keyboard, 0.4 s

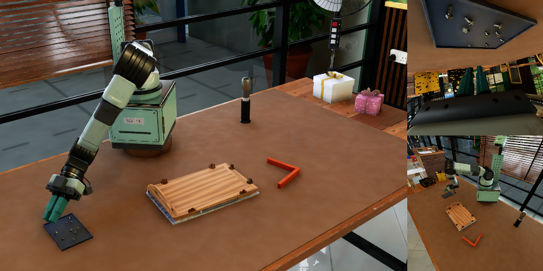R -457 807 1102, -32 54 -77, 92 0 -39, 12. Camera 875, -1 45 89, 100 2 0

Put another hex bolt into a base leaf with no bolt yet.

> f2 e1
